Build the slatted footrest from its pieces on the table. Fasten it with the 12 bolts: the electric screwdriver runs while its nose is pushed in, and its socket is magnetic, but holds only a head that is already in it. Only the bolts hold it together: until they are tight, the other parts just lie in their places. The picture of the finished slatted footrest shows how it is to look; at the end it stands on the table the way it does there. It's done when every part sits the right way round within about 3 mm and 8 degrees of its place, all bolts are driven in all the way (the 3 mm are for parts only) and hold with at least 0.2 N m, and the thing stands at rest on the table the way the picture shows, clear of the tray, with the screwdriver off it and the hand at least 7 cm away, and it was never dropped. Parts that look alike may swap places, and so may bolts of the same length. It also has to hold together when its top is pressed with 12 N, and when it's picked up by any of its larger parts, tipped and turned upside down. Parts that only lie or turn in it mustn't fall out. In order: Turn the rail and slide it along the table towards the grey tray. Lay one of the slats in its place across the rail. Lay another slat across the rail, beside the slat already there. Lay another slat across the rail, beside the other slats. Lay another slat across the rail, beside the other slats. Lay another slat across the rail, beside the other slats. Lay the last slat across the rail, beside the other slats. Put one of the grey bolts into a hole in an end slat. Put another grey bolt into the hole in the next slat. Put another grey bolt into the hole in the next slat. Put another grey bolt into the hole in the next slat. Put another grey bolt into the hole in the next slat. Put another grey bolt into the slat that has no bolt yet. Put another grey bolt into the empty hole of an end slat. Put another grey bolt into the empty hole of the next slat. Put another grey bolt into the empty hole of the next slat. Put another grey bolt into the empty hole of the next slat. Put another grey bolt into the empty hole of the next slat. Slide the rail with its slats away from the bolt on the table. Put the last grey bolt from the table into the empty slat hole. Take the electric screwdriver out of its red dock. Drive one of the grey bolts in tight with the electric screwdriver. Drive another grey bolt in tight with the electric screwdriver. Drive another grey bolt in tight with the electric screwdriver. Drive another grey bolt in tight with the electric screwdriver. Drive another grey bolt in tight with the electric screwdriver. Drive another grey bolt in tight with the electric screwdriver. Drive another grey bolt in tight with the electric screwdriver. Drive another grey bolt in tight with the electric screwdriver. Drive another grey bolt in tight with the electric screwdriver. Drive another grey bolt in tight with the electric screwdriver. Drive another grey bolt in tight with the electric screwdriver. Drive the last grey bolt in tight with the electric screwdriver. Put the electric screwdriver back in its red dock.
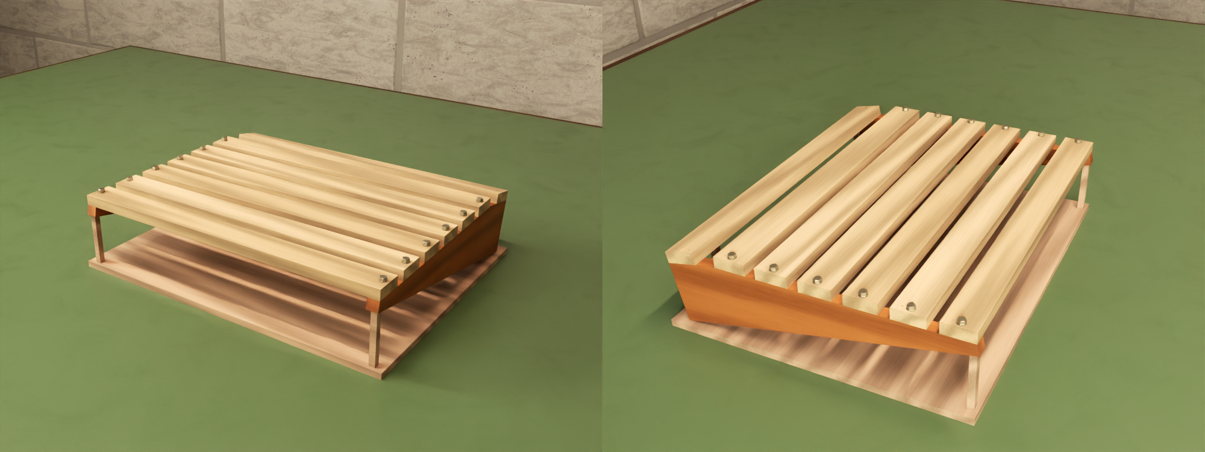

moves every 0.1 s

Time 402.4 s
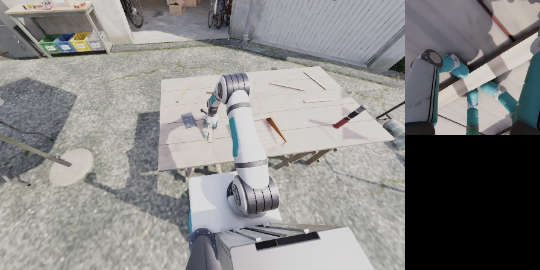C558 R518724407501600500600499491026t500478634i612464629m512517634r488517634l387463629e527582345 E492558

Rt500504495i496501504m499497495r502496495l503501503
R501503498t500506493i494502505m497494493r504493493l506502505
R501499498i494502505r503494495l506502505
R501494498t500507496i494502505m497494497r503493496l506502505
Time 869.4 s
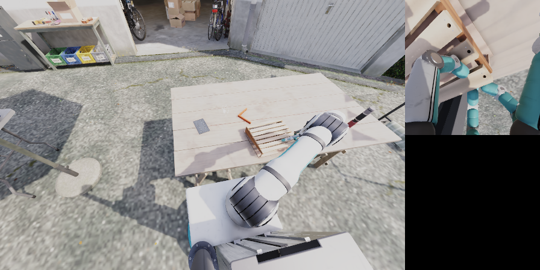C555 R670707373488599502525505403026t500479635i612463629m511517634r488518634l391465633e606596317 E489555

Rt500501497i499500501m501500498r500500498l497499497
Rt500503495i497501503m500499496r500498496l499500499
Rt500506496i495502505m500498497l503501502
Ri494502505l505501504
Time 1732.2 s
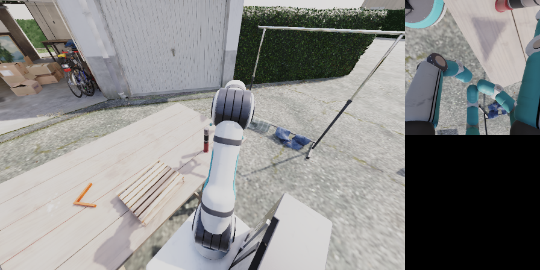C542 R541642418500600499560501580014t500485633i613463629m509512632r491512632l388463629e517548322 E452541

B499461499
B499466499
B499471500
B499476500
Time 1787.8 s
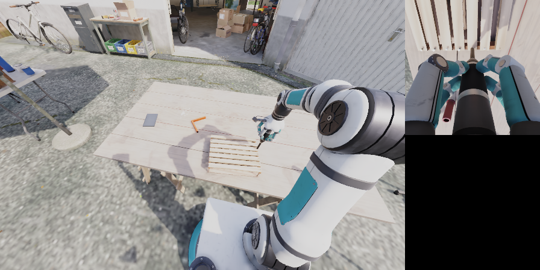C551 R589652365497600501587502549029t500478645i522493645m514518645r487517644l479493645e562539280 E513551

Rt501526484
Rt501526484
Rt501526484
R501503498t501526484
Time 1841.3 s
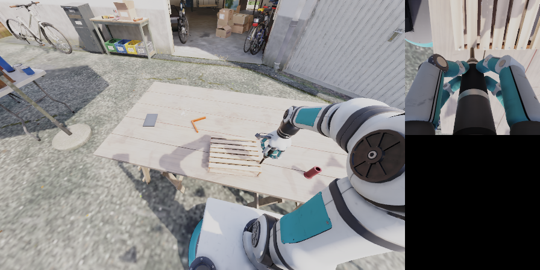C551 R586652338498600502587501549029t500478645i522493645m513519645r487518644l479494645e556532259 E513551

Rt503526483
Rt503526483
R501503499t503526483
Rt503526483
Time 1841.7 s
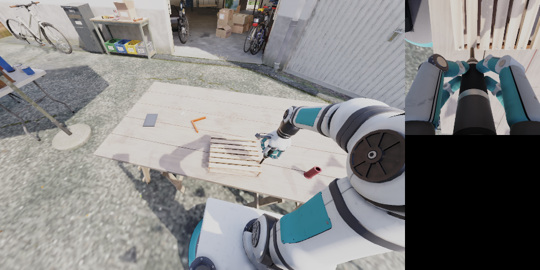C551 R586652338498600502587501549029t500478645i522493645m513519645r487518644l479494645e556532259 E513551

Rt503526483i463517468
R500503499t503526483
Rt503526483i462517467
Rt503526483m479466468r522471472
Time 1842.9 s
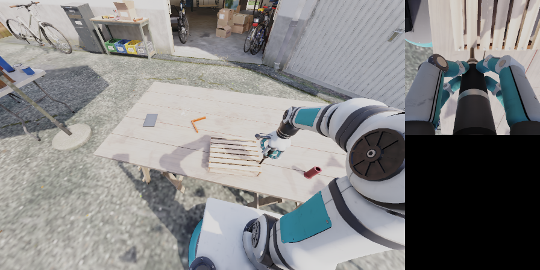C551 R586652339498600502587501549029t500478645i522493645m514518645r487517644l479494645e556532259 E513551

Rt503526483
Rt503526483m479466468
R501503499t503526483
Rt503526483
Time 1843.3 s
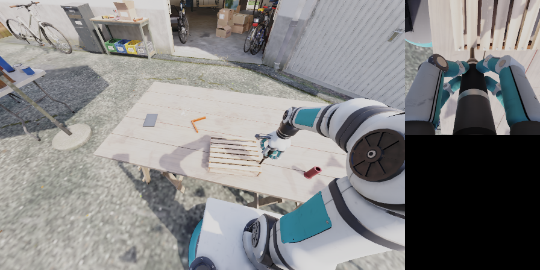C551 R586653338498600502587500549029t500478645i522493645m513519645r487517644l479494645e556532259 E513551

Rt503526483m478465467
Rt503526483r523472472
Rt503526483
R500503499t503526483m479466468
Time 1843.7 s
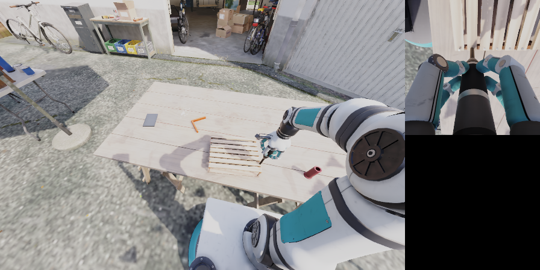C551 R586653338498600502587501549029t500478645i522493645m513518645r487518644l479494645e556532259 E513551

Rt503526483
Rt503526483
R501503499t503526483l531509477
Rt503526483
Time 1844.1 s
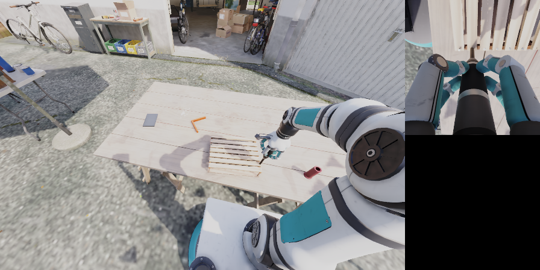C551 R586653338498600502587501549029t500478645i522493645m513519645r487518644l479494645e556532260 E513551

Rt503526483i463517468m478466467
Rt503526483
R500503499t503526483i462517467
Rt503526483
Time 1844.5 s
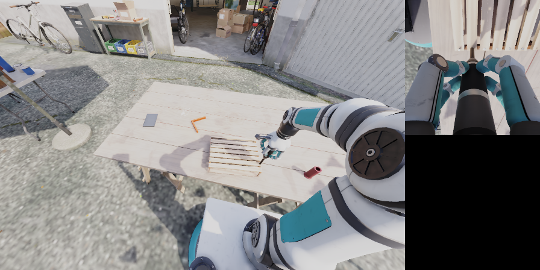C551 R586653338498600502587501549029t500478645i522493645m513519645r487518644l479493645e556532260 E513551

Rt503526483
Rt503526483
Rt503526483
Rt503526483
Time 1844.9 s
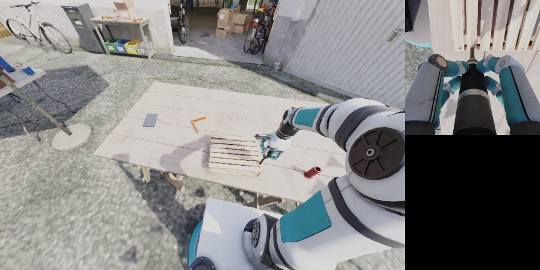C551 R586653338498600502587501549029t500478645i522491645m515518645r489518644l479495645e556532260 E513551

Rt503526483i464519469m477467468r520471472
Rt503526483i465521469m476469469l532505477
Rt503526483r519470472
Rt503526483
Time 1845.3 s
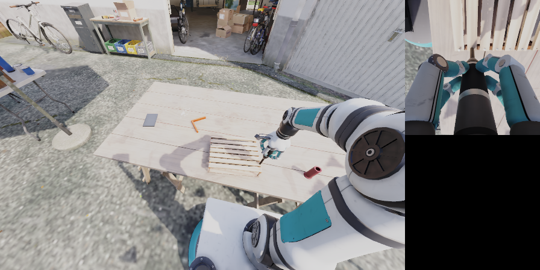C551 R586653339498600502587501549029t500478645i522492645m514518645r488518644l480494644e556532260 E513551

Rt503526483m477467468
Rt503526483i464519469r520471473l531507478
Rt503526483i464519468
R501501498t503526483
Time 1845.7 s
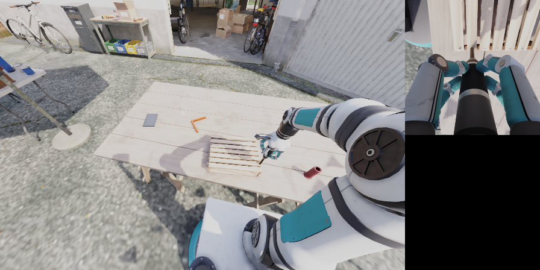C551 R586653339498600502587501549029t500478645i522492645m514518645r488518644l480494644e556532260 E513551

R501497498t503526483
R500494499t503526483
R500495499t503526483
R501495500499500500500t503526483i462519466m478466467
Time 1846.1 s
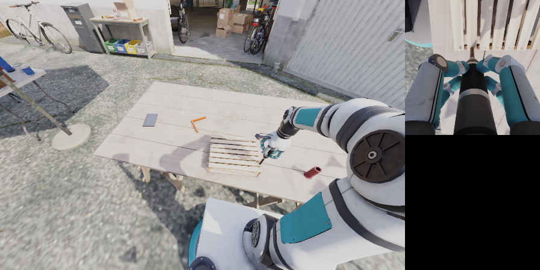C552 R586652338498600502587501549029t500478645i522493645m513519645r487518644l480493645e555532259 E513551

R502495504496500500500t503526483i462519465m477465466
R500495504496500499500t503526483i463518466
R496496499501500496500t503526483i463518467m478466467
R495496492505500495500t503526483i462518466
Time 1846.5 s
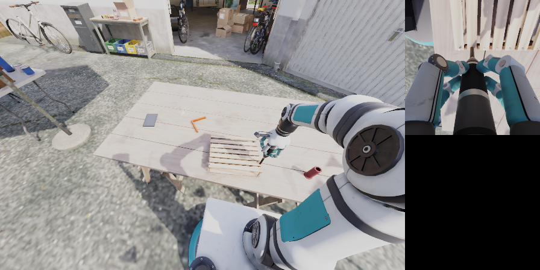C552 R586652339499600498587502549029t500478645i522493645m513519645r487517644l480493645e555532260 E513551

R501496488507500500500t503526483i461518465
R508497492505500505500t503526483m478465466
R509498501499500506500t503526483l531509477
R504498506495500503500t503526483i462518466
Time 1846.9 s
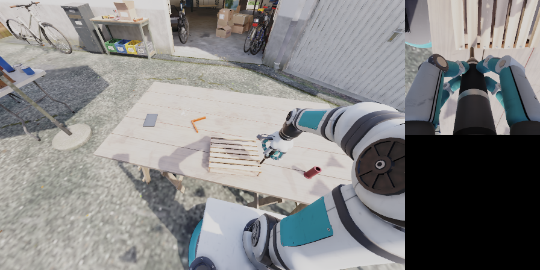C551 R587651337498600506587499549029t500478645i522493645m513519645r486517644l479493645e555532257 E513551

R499498504496500500500t503526483
R496497498500500498500t503526483
R497497494501500498500t503526483i462517465
R498498491t503526483m479465466r522472473
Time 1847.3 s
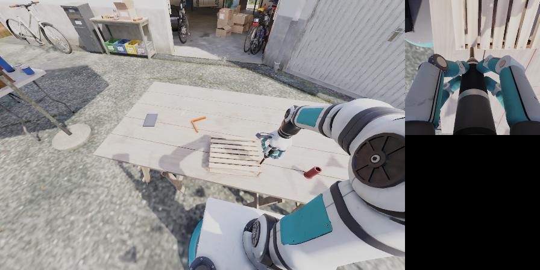C551 R586650337498600502587501549029t500478645i522493645m513519645r486517644l479493645e555532257 E513551

R499498491t503526483
R500498492t503526483
Rt503526483i462517466
Rt503526483l531510477
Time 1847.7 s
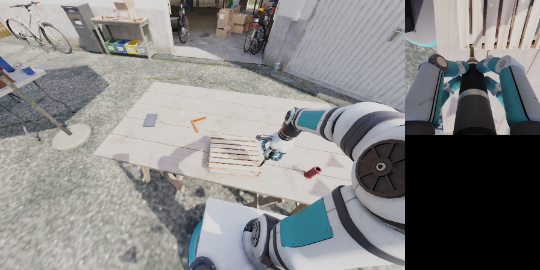C551 R586650335498600502587501549029t500478645i522493645m513519645r487517644l479493645e554532255 E513551

R500498499t503526483
Rt503526483
Rt503526483
Rt503526483r522472473
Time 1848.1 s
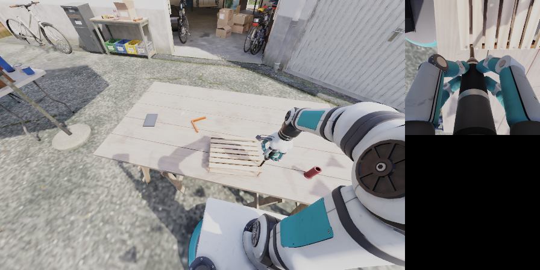C552 R585650335498600502587501549029t500478645i522493645m513519645r487517644l479493645e554532255 E513551

Rt503526483
Rt503526483
Rt503526483
Rt503526483
Rt503526483
Rt503526483
Rt503526483
Rt503526483
Rt503526483
Rt503526483
Rt503526483r523472473
Rt503526483
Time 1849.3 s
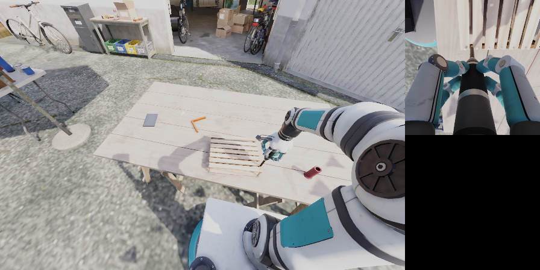C552 R585650335498600502587501549029t500478645i522493645m513519645r487517644l479493645e554532255 E513551

Rt503526483i462516466m480464467
R501496498t503526483
R501495496t503526483
R500494492t503526483i462517467m479465467r522472473
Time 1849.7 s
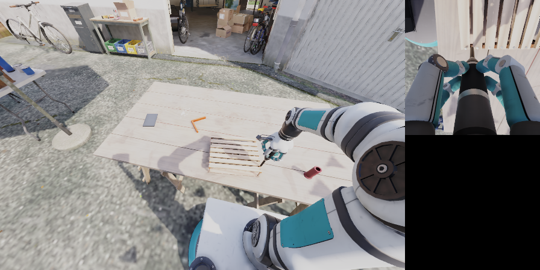C552 R586650334498600502587501549029t500478645i522493645m514518645r487518644l479494645e554531254 E513551

R500494490t503526483
R500495490t503526483
R501498491t503526483i462517466
R501500494t503526483
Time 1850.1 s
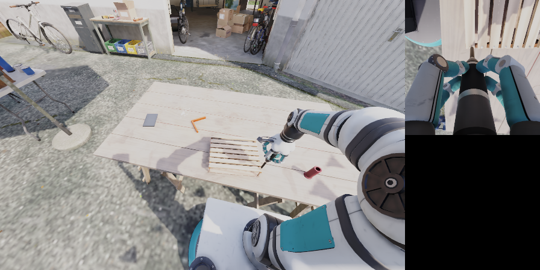C551 R585649331498600502587501549029t500478645i522493645m513518645r487518644l479494645e552531251 E513551

R501500497t503526483
R501499498t503526483
Rt503526483
Rt503526483
Rt503526483
Rt503526483
Rt503526483
Rt503526483
Rt503526483
Rt503526483
Rt503526483
Rt503526483
Rt503526483
Rt503526483
Rt503526483
Rt503526483
Rt503526483
Rt503526483l530510478
Rt503526483
Rt503526483
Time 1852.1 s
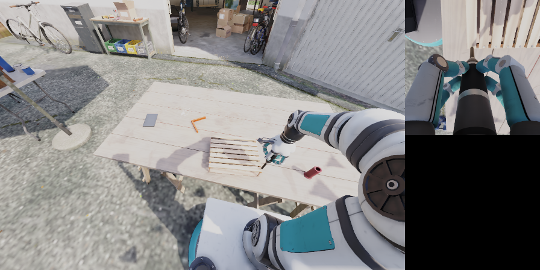C551 R586649330498600502587501549029t500478645i522493645m513518645r487518644l479494645e552531250 E513551

R500500499t503526483
R500501499t503526483
R501501500t503526483
R501499501t503526483
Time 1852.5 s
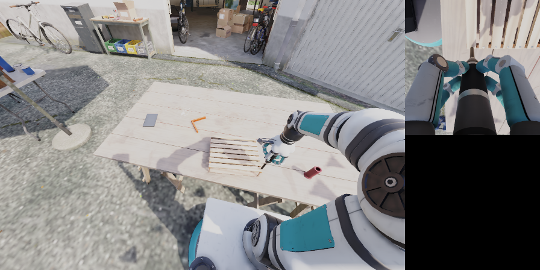C551 R586650330498600502587501549029t500478645i522493645m513518645r487518644l479494645e553531251 E513551

R500498500t503526483i462517467
R498499499t503526483
R498499497t503526483i462517466
R499498497t503526483
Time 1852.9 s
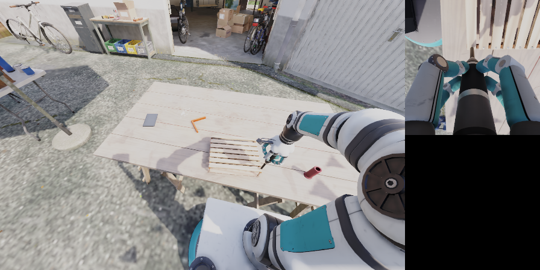C551 R585650330498600502587500549029t500478645i522493645m513518645r487518644l479494645e552531251 E513551

R501498496t503526483
R502499497t503526483
R503499498t503526483
R503498499t503526483i462517467m479466468
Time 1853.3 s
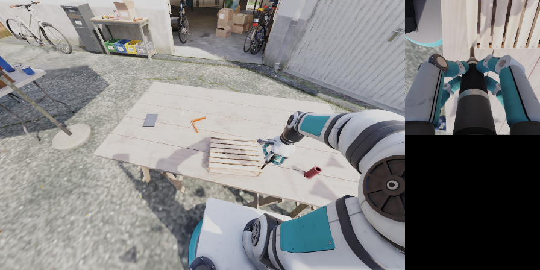C551 R586650329498600502587501549029t500478645i522493645m514518645r487518644l479494645e552531250 E513551

R503498500t503526483i463517468
R502499502t503526483i462517467m479465467
R500499503t503526483i462517466
R498499502t503526483l531509478
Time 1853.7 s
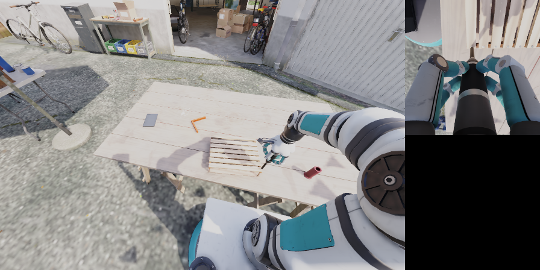C551 R586650330498600502587501549029t500478645i522493645m513519645r487518644l479494645e553531251 E513551

R498499501t503526483
R498499499t503526483
R498499497t503526483
R499499496t503526483
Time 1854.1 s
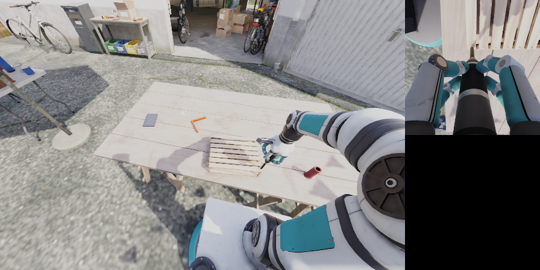C551 R585650330499600502587500549029t500478645i522493645m513519645r487518644l479494645e553531251 E513551

R501499495t503526483
R503499496t503526483
R504499498t503526483i462517467
Rt503526483
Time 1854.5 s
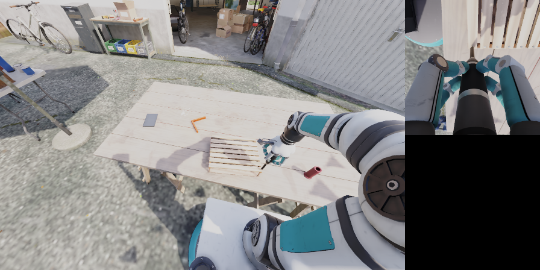C551 R586650329498600502587501549029t500478645i522493645m513518645r487518644l479494645e552531250 E513551

R501500501t503526483
R499500501t503526483
R499501501t503526483
Rt503526483i462517466
